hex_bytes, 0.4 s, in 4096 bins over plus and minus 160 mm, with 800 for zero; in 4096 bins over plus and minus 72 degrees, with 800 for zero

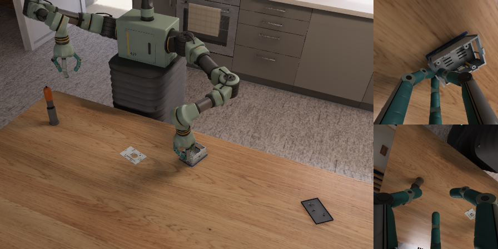R -518 901 1527, 0 100 -1, 93 0 -37, 62, tips 0 -39 141, 33 20 140, -34 19 141. L 42 1114 1210, 10 99 10, 64 -15 75, 6, tips 0 12 146, 8 -6 145, -8 -7 146. Base. Camera 1158, 3 61 79, 100 -4 0

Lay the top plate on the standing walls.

8008008008008008009178008008008008008008008008008098487F183C7F97FFE158008208048257F280C7E57F6803800800800
